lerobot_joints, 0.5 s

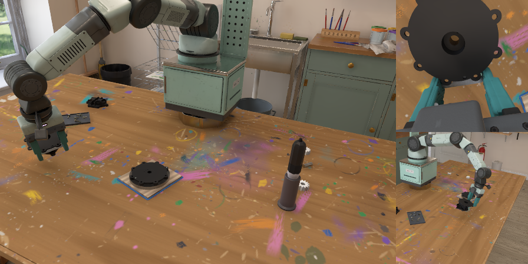R joints -1 72 -30 60 21 64 94, 566 -196 92, -22 -12 -97, -87 47 14, 57. Camera 1057 463 545, -80 -37 -47, -43 90 3
{"j1.pos": -1.3, "j2.pos": 71.8, "j3.pos": -30.3, "j4.pos": 60.2, "j5.pos": 20.9, "j6.pos": 64.2, "j7.pos": 94.2, "grip.pos": 61}

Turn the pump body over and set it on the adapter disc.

{"j1.pos": -1.5, "j2.pos": 69.6, "j3.pos": -29.1, "j4.pos": 64.2, "j5.pos": 12.6, "j6.pos": 67.1, "j7.pos": 77.0, "grip.pos": 50}
